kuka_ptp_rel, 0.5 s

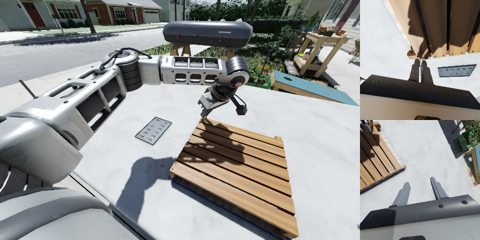R joints 102 60 -63 103 -88 89 -30, 490 -246 301, 56 26 -79, 82 -31 48, 52. L joints 95 22 -93 87 -106 102 -56, 516 138 82, 20 35 -91, -87 49 -1, 6. Torso joints 262. Base. Head 28 40. Camera 115 40 385, 68 36 -64, 47 -88 0

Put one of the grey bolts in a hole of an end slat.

L: PTP_REL {A1 -0.34, A2 0.00, A3 -0.19, A4 0.23, A5 -0.23, A6 -0.25, A7 0.34}
L: GRIP(0.3)
